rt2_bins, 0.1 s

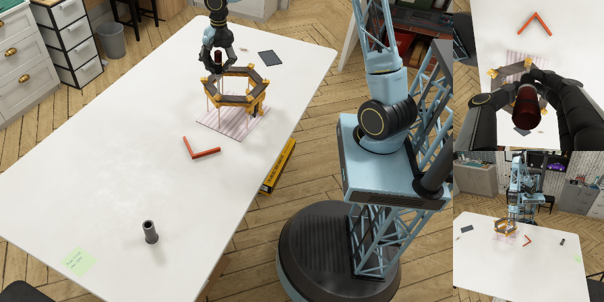R 652 -270 339, 1 1 -100, 96 -28 0, 17, tips 0 -24 175, 30 10 175, 0 16 177, -30 95 176. Base. Camera 464 934 1154, 9 -67 -73, -99 -13 0

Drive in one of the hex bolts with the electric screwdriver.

0 128 128 127 128 128 128 251 128 128 128 128 128 128 128 128 128 128 128 128 128 128 128
